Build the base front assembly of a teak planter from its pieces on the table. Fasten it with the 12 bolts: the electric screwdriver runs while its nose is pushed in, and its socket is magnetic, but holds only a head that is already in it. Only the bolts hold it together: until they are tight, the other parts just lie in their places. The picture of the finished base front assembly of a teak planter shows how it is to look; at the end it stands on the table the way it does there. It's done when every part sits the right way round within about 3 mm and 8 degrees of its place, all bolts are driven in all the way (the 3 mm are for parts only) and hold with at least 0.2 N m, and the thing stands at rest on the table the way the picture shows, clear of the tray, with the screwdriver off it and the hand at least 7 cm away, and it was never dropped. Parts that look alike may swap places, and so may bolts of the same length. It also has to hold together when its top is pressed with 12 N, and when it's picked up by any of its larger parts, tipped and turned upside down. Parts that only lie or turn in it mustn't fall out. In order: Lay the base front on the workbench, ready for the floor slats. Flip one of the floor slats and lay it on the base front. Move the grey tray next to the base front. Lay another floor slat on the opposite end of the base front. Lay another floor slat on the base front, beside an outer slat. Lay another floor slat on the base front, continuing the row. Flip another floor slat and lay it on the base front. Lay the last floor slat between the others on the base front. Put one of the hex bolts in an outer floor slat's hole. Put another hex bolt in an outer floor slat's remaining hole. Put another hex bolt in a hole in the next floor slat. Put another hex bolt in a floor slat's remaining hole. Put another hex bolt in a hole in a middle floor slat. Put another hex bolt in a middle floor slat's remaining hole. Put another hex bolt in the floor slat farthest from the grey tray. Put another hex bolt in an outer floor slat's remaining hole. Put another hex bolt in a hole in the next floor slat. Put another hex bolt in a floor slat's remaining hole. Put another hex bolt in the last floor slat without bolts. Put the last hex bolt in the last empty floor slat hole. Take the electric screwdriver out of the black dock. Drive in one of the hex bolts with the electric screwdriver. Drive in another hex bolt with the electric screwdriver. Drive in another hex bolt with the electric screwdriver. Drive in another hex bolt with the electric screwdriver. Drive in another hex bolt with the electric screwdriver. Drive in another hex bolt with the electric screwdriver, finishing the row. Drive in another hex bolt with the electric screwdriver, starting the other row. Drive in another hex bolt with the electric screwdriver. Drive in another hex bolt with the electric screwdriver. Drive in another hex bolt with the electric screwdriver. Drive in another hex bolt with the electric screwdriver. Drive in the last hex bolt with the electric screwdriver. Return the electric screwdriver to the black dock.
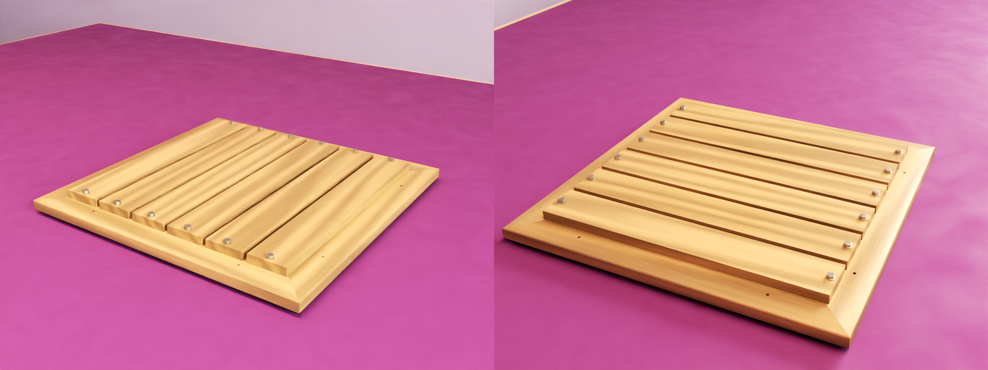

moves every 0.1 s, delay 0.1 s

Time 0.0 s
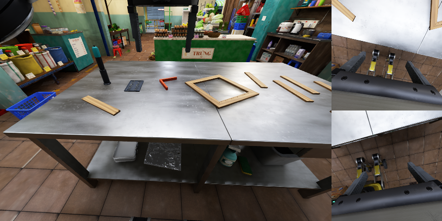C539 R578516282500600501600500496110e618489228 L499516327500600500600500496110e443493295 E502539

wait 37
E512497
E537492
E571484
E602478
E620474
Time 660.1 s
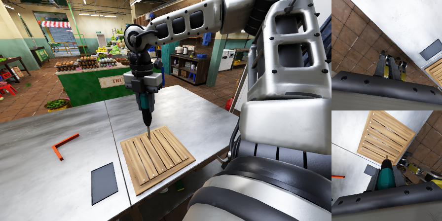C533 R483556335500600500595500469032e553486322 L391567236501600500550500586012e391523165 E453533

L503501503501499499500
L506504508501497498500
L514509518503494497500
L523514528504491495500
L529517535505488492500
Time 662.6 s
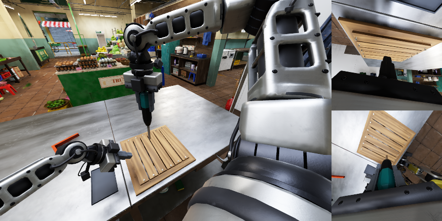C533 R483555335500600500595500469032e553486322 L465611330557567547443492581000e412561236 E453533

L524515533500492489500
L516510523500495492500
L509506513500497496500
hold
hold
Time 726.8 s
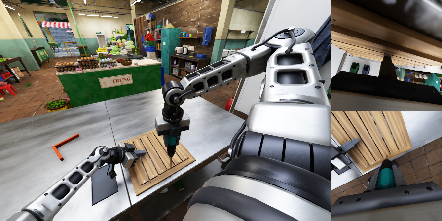C533 R506589324500600501596500526032e573507327 L473625341561560552436500577000e431572244 E453533

hold
R500504500
R500505500
hold
hold
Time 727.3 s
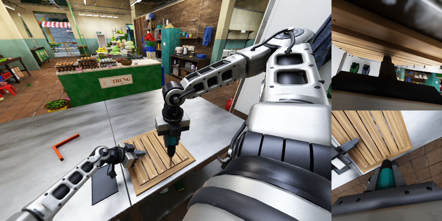C533 R506589324500600501596500526032e573507328 L473625341561560552436500576000e431572244 E453533

hold
R500505500
hold
hold
hold
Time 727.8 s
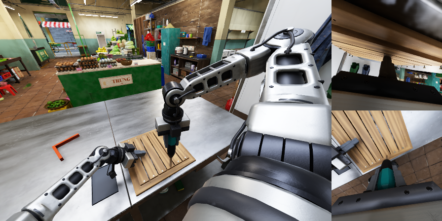C533 R506589324500600501596500526032e573507328 L473625341561560552436500576000e431572244 E453533

hold
hold
hold
R500505500
hold
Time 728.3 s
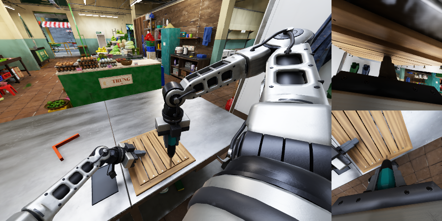C533 R506589324500600501596500526032e573507328 L473625341561560552436500576000e431572244 E453533

hold
hold
hold
hold
hold
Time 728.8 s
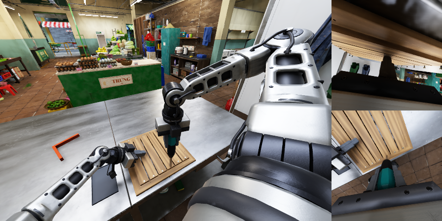C533 R506589324500600501596500526032e573507328 L473625341561560552436500576000e431572244 E453533

hold
hold
hold
hold
R500504500
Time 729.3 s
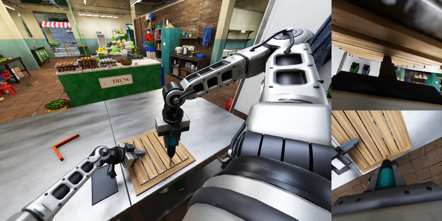C533 R506590324500600501596500526032e573507328 L473625341561560552436500576000e431572244 E453533

hold
hold
hold
hold
Re502509502
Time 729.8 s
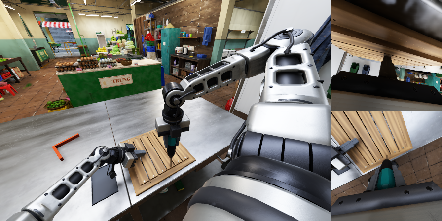C533 R506590324500600501596500526032e573507328 L473625341561560552436500576000e431572244 E453533

hold
R500504500
hold
R500504500
R500505500
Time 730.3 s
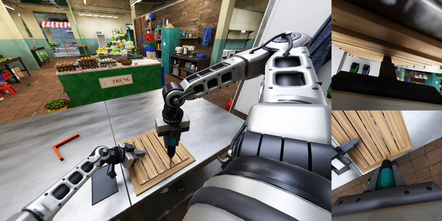C533 R506590324500600501596500526032e574509328 L473625341561560552436500576000e431572244 E453533

hold
R500504500
hold
hold
R500504500
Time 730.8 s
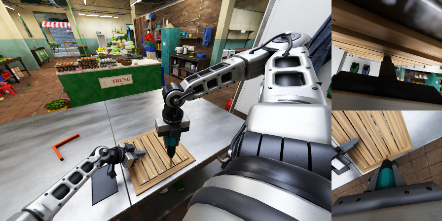C533 R506590324500600501596500526032e574509328 L473625341561560552436500576000e431572244 E453533

R500505500
hold
hold
hold
hold
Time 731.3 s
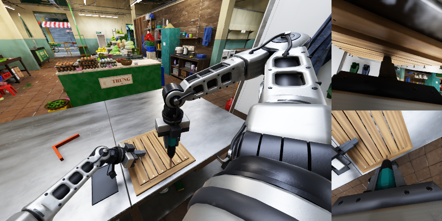C533 R506590324500600501596500526032e573509328 L473625341561560552436500576000e431572244 E453533

hold
hold
R500505500
R500503500
R500501500
